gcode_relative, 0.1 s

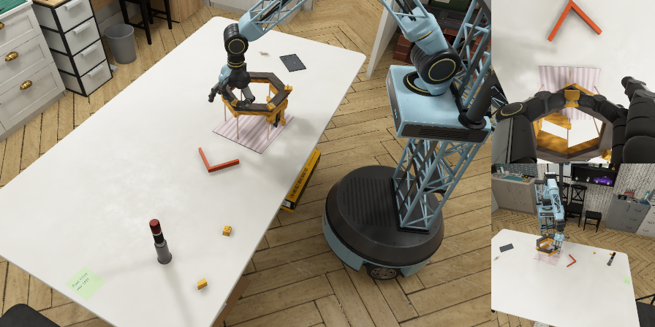R 776 123 209, 3 -3 -100, 90 -44 4, 16, tips 0 -23 158, 30 95 176, 0 16 160, -30 94 176. Base. Camera 581 1306 1154, 9 -67 -73, -99 -13 0

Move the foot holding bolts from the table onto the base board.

G91 G1 X0.2 Y-0.2 Z-3.0 A0.0 B0.0 C0.0 S1.6
